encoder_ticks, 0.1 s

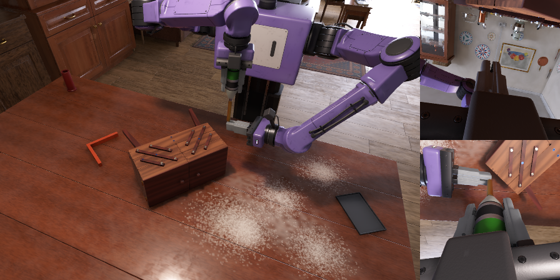R joints 108 19 99 96 -27 -128 111, 424 3 373, 1 0 -100, 26 -96 0, 37. L joints 114 39 34 110 59 -55 50, 426 13 229, -10 -98 -14, 99 -10 0, 2. Torso joints 756. Base. Camera 1066 182 785, -68 -25 -69, -38 93 3
3272,2262,3172,3138,1744,595,3306,37,3351,2487,2431,3304,2718,1418,2622,2,756,0,0,2048

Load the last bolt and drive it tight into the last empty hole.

3265,2265,3172,3144,1737,597,3307,27,3351,2489,2433,3305,2719,1415,2622,0,756,0,0,2048
